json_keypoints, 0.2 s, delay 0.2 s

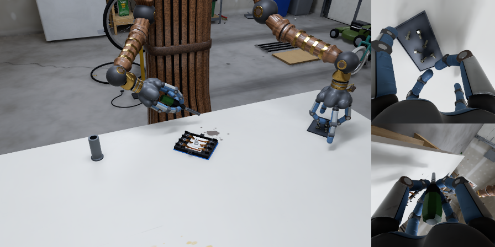R 371 -187 109, 17 83 -54, 33 47 82, 27, tips 0 -24 178, 24 -1 178, 0 23 178, -23 -1 179. L 660 387 47, 0 0 -100, 59 81 0, 12, tips 0 19 160, 115 0 177, 0 -13 158, -115 0 177. Base. Camera 1401 -571 745, -77 32 -56, 38 93 1
{"right": {"points": [350.4, -285.8, 173.4, 363.2, -197.6, 89.7, 378.7, -175.7, 128.5], "thumb": [0.0, -24.0, 178.2], "index": [24.3, -0.9, 177.9], "middle": [-0.2, 22.8, 178.1], "ring": [-22.6, -0.8, 178.7]}, "left": {"points": [660.1, 387.0, 166.6, 669.4, 400.2, 46.6, 650.3, 374.2, 46.6], "thumb": [0.0, 18.6, 159.5], "index": [115.4, 0.1, 176.7], "middle": [0.0, -13.2, 158.2], "ring": [-115.4, -0.2, 176.9]}, "base": [0.0, 0.0, 0.000]}

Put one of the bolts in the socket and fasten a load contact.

{"right": {"points": [350.3, -285.9, 174.3, 365.5, -194.3, 96.6, 376.1, -179.3, 123.1], "thumb": [-2.0, 5.0, 159.2], "index": [-8.7, -2.0, 156.9], "middle": [-1.2, -13.8, 152.6], "ring": [15.4, -2.4, 152.7]}, "left": {"points": [659.8, 387.0, 166.8, 667.4, 398.0, 46.8, 651.7, 376.5, 46.8], "thumb": [0.0, 16.3, 161.0], "index": [128.4, 0.1, 169.2], "middle": [0.0, -13.6, 160.3], "ring": [-127.9, -0.2, 169.8]}, "base": [0.1, 0.0, 0.000]}
